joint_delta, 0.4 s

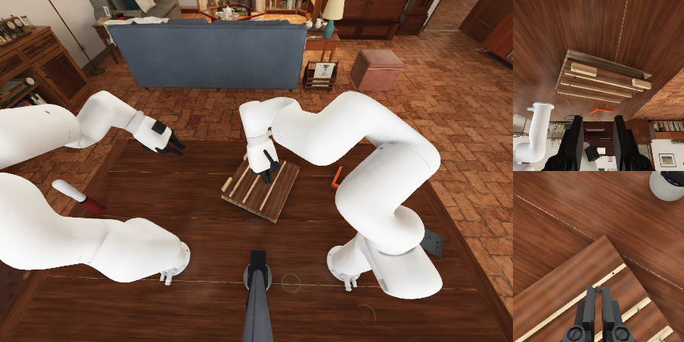R joints 102 24 -66 107 23 94 -2, 321 -27 196, -42 -24 -88, -50 87 1, 6. L joints 24 -20 -42 134 26 74 65, 414 328 250, 0 -64 -77, 100 0 0, 30. Camera -87 2 799, 59 2 -81, 3 -100 0

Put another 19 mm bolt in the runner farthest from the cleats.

R465590582500541477422499 L500501499499501502499500
